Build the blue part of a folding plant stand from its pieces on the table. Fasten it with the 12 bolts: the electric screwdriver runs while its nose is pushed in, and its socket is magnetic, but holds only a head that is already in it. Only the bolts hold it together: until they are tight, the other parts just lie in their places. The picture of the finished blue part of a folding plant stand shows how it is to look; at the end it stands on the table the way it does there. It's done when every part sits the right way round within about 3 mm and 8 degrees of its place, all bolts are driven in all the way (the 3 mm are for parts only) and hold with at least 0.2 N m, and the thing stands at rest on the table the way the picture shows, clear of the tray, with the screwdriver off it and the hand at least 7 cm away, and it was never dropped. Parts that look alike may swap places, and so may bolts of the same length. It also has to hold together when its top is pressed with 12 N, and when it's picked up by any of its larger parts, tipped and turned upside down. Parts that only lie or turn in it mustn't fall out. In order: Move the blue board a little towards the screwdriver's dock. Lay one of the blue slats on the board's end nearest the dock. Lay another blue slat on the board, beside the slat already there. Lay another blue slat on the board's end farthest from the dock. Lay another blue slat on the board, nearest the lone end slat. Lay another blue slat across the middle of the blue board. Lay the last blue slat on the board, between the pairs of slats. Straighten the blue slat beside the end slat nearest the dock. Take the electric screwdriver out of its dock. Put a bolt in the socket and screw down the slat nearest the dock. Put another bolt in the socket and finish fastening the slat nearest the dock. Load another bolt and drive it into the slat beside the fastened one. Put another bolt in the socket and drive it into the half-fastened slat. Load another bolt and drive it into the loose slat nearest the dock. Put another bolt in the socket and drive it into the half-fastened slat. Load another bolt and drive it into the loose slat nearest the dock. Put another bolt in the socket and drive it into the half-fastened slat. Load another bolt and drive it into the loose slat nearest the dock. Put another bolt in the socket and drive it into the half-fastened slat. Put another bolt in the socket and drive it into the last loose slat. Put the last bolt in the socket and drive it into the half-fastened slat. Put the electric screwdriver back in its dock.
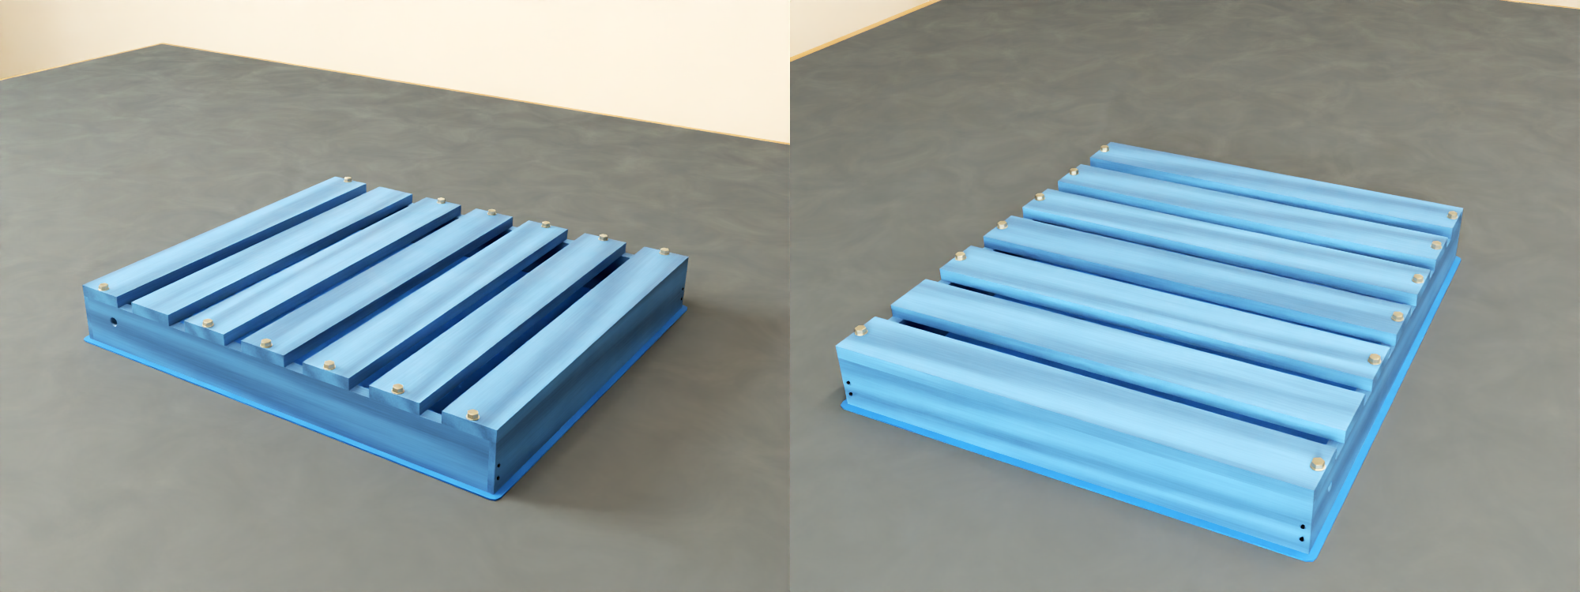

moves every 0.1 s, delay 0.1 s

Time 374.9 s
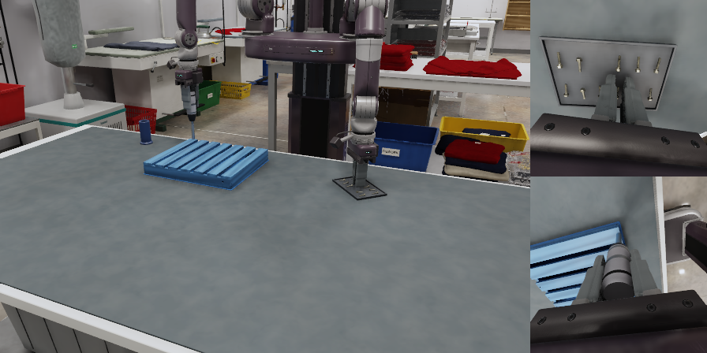C523 R434594636500600499547501588033e444468643 L568632551500600500479500598012e570507570

hold
hold
hold
R501502501
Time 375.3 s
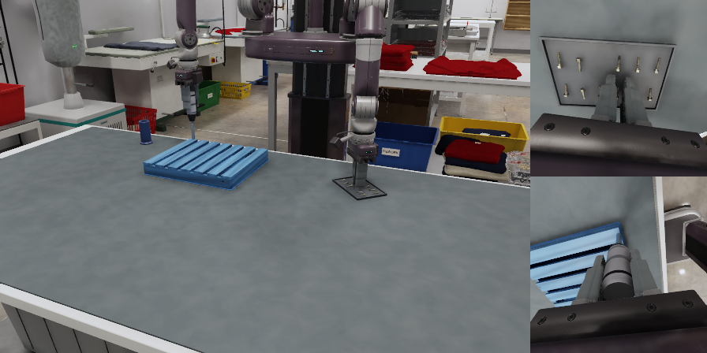C523 R434594636500600499548501588033e444468644 L568632551500600500479500598012e570507570

hold
hold
hold
hold
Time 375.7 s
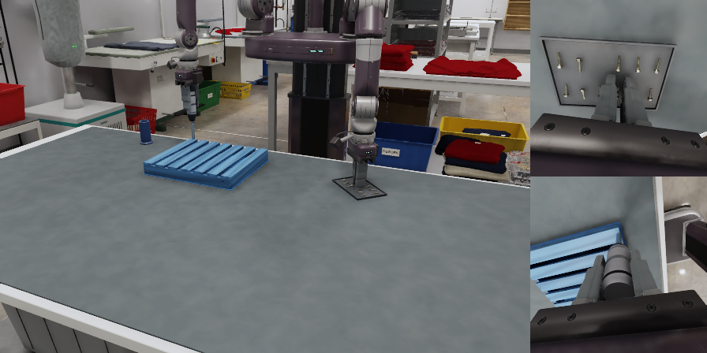C523 R434594636500600499548500588033e444468643 L568632551500600500479500598012e570507570

hold
hold
hold
hold
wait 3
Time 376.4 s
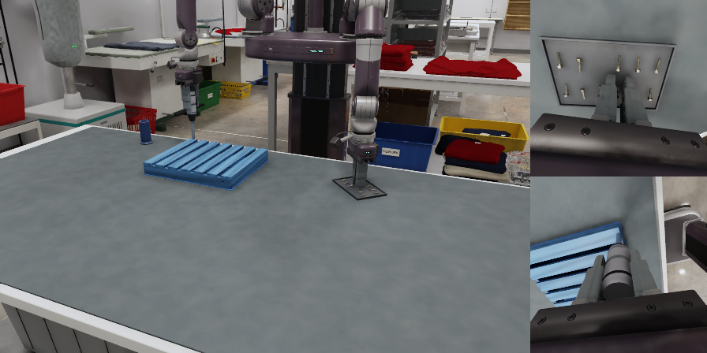C523 R434594635500600499548500588033e444468643 L568632551500600500479500598012e570507570

hold
hold
hold
hold
hold
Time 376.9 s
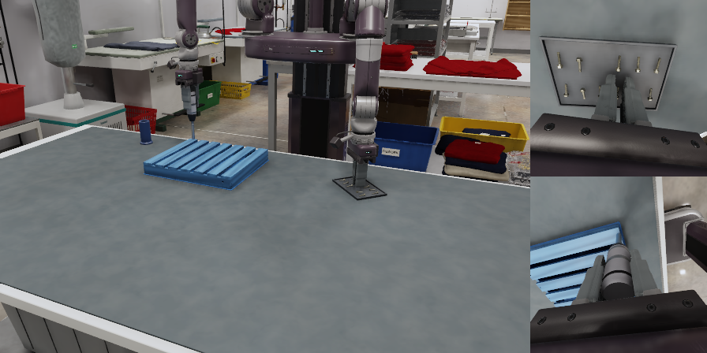C523 R434594636500600499548501588033e444468643 L568632551500600500479500598012e570507570

hold
hold
hold
hold
